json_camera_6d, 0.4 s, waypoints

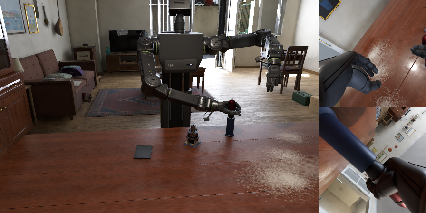R 405 36 1220, 57 30 -76, 82 -14 56, 0, tips 13 35 101, 18 39 104, 5 36 102, -11 38 102, -25 40 92. L 549 -89 1195, 0 94 33, 28 -32 91, 17, tips 13 -25 104, 20 -54 106, 5 -54 105, -8 -34 55, -18 -33 50. Base. Camera 582, -1 -94 -33
{"right": {"position": [0.405, 0.036, 1.220], "rotation": [-0.061, 0.943, 0.326, 0.818, -0.140, 0.558], "gripper": 0.000, "thumb": [0.013, 0.035, 0.101], "index": [0.018, 0.039, 0.104], "middle": [0.005, 0.036, 0.102], "ring": [-0.011, 0.038, 0.102], "little": [-0.025, 0.040, 0.092]}, "left": {"position": [0.549, -0.089, 1.195], "rotation": [-0.961, -0.088, 0.263, 0.277, -0.322, 0.905], "gripper": 0.017, "thumb": [0.013, -0.025, 0.104], "index": [0.020, -0.054, 0.106], "middle": [0.005, -0.054, 0.105], "ring": [-0.008, -0.034, 0.055], "little": [-0.018, -0.033, 0.050]}, "base": [0.000, 0.000, 0.000]}

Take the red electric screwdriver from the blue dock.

{"right": {"position": [0.404, 0.021, 1.214], "rotation": [-0.059, 0.943, 0.326, 0.820, -0.141, 0.555], "gripper": 0.000, "thumb": [0.017, 0.059, 0.088], "index": [0.015, 0.015, 0.088], "middle": [0.004, 0.031, 0.099], "ring": [-0.011, 0.038, 0.102], "little": [-0.022, 0.038, 0.091]}, "left": {"position": [0.549, -0.089, 1.195], "rotation": [-0.961, -0.089, 0.263, 0.278, -0.322, 0.905], "gripper": 0.017, "thumb": [0.013, -0.025, 0.104], "index": [0.020, -0.054, 0.106], "middle": [0.005, -0.054, 0.105], "ring": [-0.008, -0.034, 0.055], "little": [-0.018, -0.033, 0.050]}, "base": [0.000, 0.001, -0.001]}
